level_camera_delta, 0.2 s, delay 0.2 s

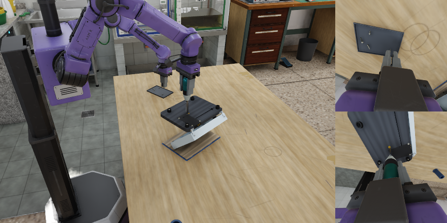R 72 531 981, -4 100 -2, 58 0 -82, 35. L -32 758 1466, 0 100 0, 75 0 -66, 7. Base. Camera 827, -1 55 84, 100 1 0

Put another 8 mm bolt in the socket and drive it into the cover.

R500497500500500501465 L500500499500500500501 B500500500
